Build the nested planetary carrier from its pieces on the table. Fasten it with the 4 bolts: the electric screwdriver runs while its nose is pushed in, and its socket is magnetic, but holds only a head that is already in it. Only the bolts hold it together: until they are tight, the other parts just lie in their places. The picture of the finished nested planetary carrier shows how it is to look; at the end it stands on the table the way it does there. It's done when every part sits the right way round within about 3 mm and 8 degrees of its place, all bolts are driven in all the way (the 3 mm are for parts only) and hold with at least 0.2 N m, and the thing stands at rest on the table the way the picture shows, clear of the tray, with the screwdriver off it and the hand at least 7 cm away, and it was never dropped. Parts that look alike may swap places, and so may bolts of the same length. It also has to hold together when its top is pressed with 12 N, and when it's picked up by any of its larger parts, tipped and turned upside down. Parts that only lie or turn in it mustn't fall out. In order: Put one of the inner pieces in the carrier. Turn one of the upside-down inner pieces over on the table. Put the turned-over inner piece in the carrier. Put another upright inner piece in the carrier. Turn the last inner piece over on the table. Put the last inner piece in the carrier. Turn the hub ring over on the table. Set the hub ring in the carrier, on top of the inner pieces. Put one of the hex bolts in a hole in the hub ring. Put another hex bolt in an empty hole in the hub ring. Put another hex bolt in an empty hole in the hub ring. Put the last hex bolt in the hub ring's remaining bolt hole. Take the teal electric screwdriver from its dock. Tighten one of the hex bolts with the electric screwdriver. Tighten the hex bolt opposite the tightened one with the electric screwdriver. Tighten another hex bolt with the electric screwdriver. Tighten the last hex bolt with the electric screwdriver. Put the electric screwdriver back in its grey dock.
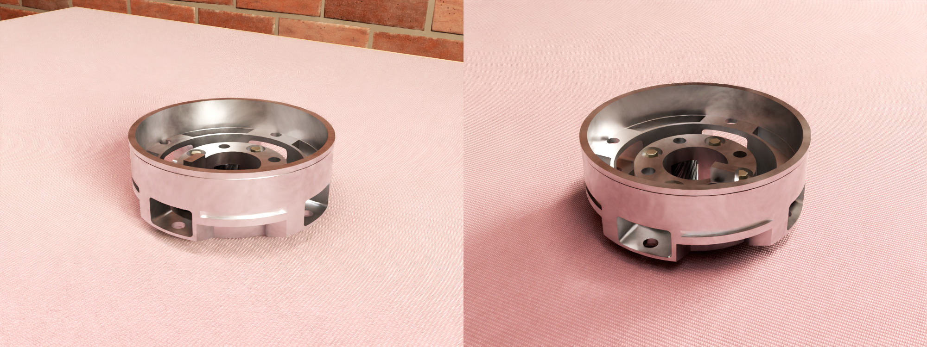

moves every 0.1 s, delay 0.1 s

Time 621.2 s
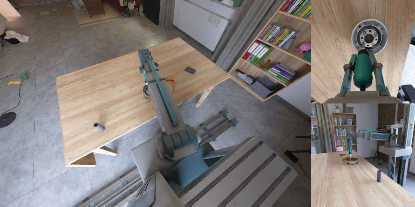C559 R482660413497600502543503410034e489607386

R500455499
R498451495
R493452491
R483462482
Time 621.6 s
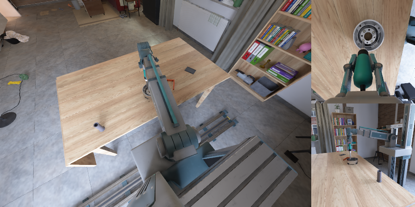C559 R481645412497600502542503410034e489595385

R473475472
R464487463
R458494457
R455497454
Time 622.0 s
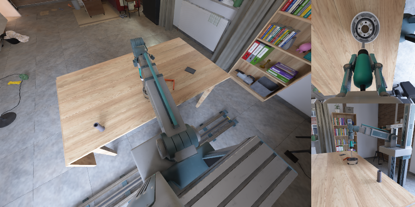C559 R471639402497600502542503410034e480590376

R454498453
R453499453
R452499452
R452499451
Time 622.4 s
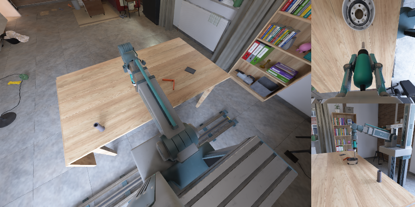C559 R456639387498600502542503410034e469590363

R452499450
R453499449
R453499449
R453499449
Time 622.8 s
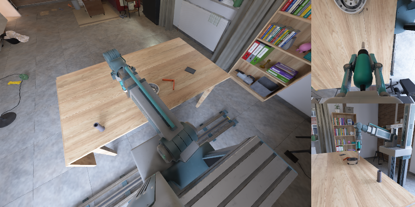C559 R441639370498600503542503410034e457591349

R453500449
R453501449
R454501449
R453501450
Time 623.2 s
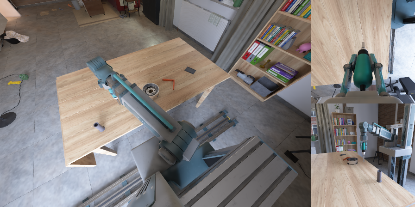C559 R426639354498600503542503410034e445591336

R453500450
R452500451
R452499451499500501500
R452499451
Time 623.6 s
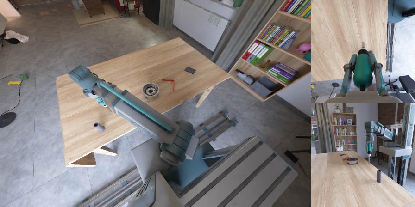C559 R411640338497600503542503410034e432591323

R453498451
R456498454
R461498459
R470498468
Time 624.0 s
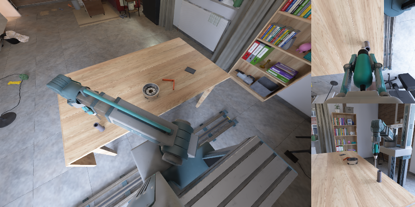C559 R397640323497600502542503410034e419590311

R478498477
R487499486
hold
hold
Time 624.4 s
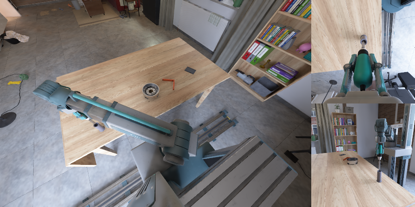C559 R391639317497600502542503409034e414590307

hold
hold
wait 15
R500503500
R500508501
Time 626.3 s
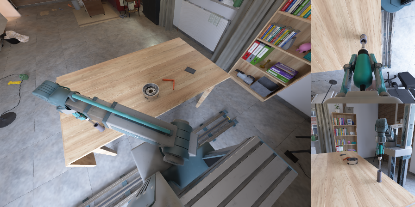C559 R391640317497600502542503410034e414590307

R500517501
R500524501
R501529500
R501532499
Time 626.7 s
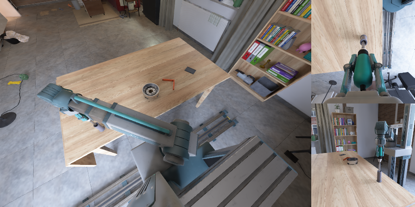C559 R391647317497600502542503410034e414596307

R501533499
R500533499
R500532500
R500530500
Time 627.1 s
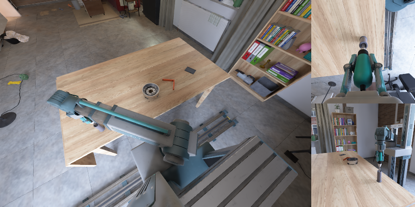C559 R391658317497600502542503410034e415605307

R500524500
R500517500
hold
hold
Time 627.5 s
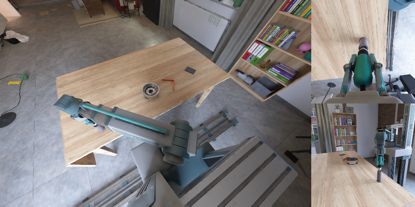C559 R391665317497600502542503410034e415611307

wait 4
R500500500
R500502500
R500503500
R500504500
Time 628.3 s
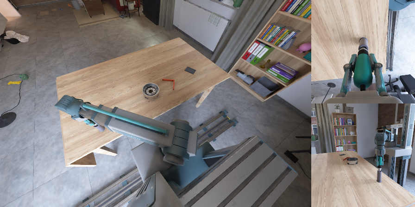C559 R391665317497600502542503410034e415612307

R500505500
R500505499
R501504499
R501503500
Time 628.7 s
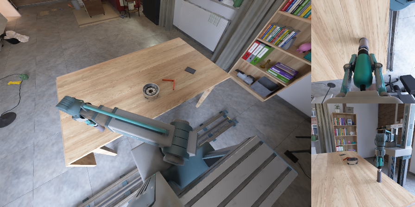C559 R391667317497600502542503410034e415613306

R501502500
R500502500
R500502500
R500502500
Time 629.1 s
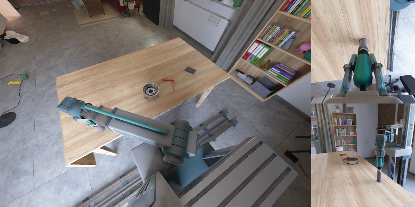C559 R391668317497600502542503410034e415614306

R500502500
R499502500
R499504500500500499518
R500500500500500500500
hold
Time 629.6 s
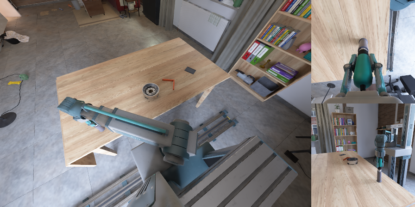C559 R391669317497600502542503410036e415615307

hold
hold
hold
hold
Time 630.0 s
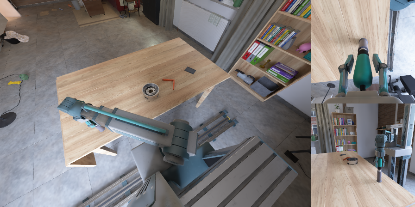C559 R391669317497600502542503410053e415615307

hold
R500497500
R500493500500500500505
R500483499
R500472499
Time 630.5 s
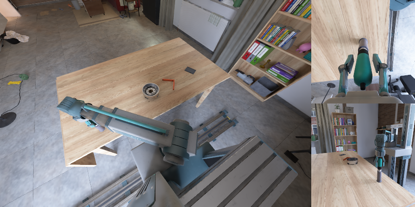C559 R391667317497600502542503410053e415613306

R500460499
R501449499
R501447500
R502450500500500500503
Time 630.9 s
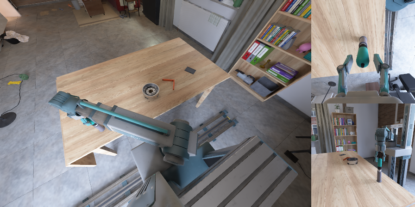C559 R392652317496600502542503410058e415601306

R501459501
R500470501
R499481501
hold
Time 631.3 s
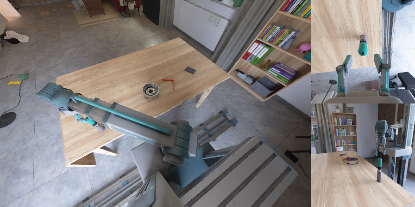C559 R392641317496600502542503410061e415592307

hold
hold
hold
hold
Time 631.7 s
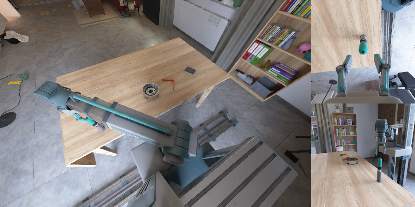C559 R392640317496600502542503410061e415591307

hold
hold
hold
hold
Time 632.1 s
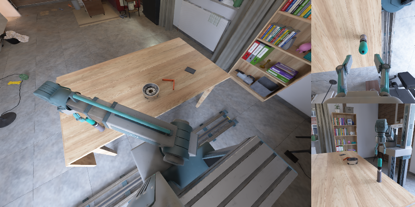C559 R392640317497600502542503410061e415591307

hold
hold
hold
hold
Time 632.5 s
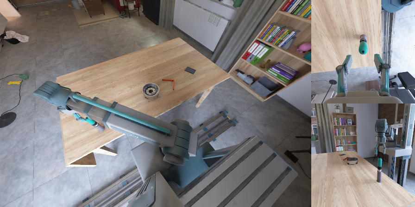C559 R392640317497600502542503410061e415591307

done
